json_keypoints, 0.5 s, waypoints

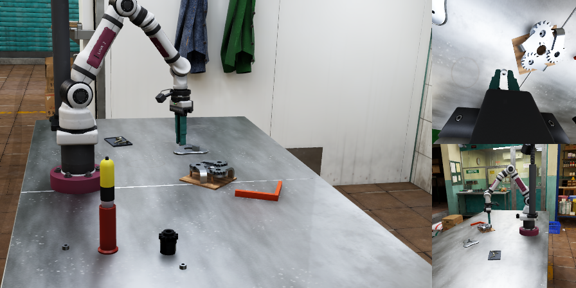R 339 82 870, 2 -7 -100, 36 -93 8, 15. Camera -17 -1705 1391, 25 93 -28, 97 -25 4
{"arm": {"points": [336.6, 90.2, 990.0, 333.1, 98.0, 869.0, 345.9, 65.1, 871.7]}}

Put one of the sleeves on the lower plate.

{"arm": {"points": [377.6, 23.0, 960.8, 378.3, 21.9, 840.0, 388.0, -3.1, 843.3]}}
